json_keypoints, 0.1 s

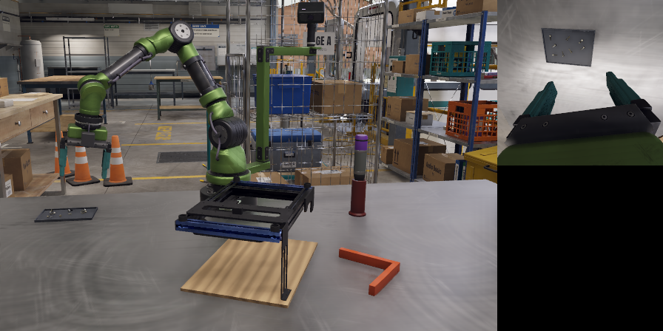R -217 -337 134, -14 -10 -98, 52 84 -16, 94. Camera 859 -1052 431, -58 78 -22, 80 60 0
{"arm": {"points": [-199.9, -325.6, 252.3, -246.7, -385.2, 143.1, -187.5, -289.6, 125.0]}}

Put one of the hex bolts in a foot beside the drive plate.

{"arm": {"points": [-246.1, -338.6, 233.9, -289.7, -387.6, 118.4, -218.1, -299.5, 110.0]}}
